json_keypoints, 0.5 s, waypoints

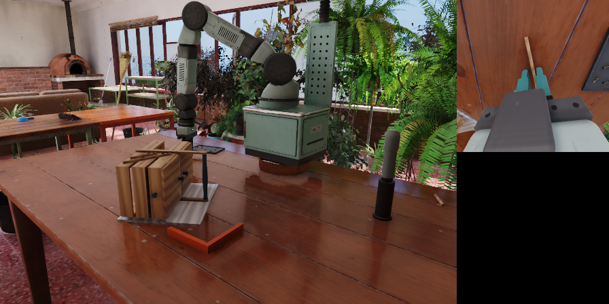R 182 -362 786, 0 0 -100, -91 -42 0, 16. Camera 1039 683 1165, -70 -66 -27, -69 73 -1
{"arm": {"points": [181.5, -362.4, 905.9, 198.2, -354.7, 785.9, 165.1, -370.0, 785.9]}}

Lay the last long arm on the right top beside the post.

{"arm": {"points": [181.4, -362.5, 899.9, 198.2, -354.6, 780.0, 165.2, -370.1, 779.9]}}
